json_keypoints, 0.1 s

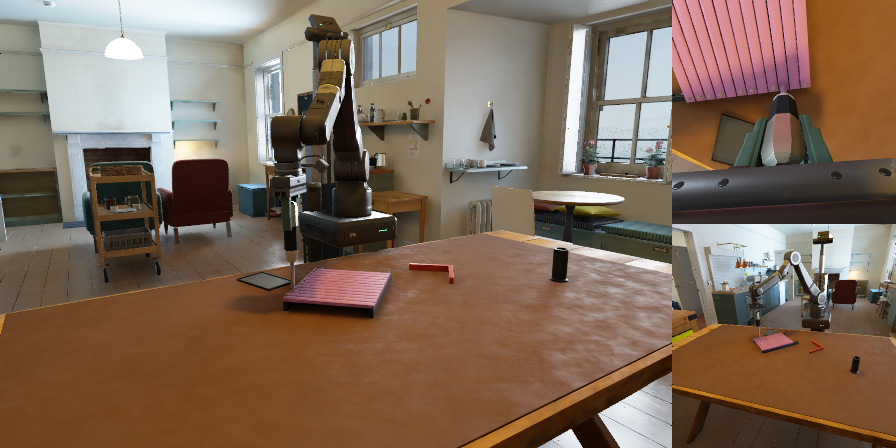R 450 -438 205, 1 0 -100, 67 -74 1, 33. Base. Camera 1463 -921 415, -84 51 -19, 52 85 -1
{"arm": {"points": [449.0, -437.5, 324.8, 432.1, -418.1, 204.7, 467.3, -457.4, 205.0]}, "base": [0.0, 0.0, 0.000]}

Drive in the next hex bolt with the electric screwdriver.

{"arm": {"points": [448.4, -437.7, 320.3, 442.1, -430.2, 200.3, 455.6, -445.3, 200.4]}, "base": [0.0, -0.1, 0.000]}
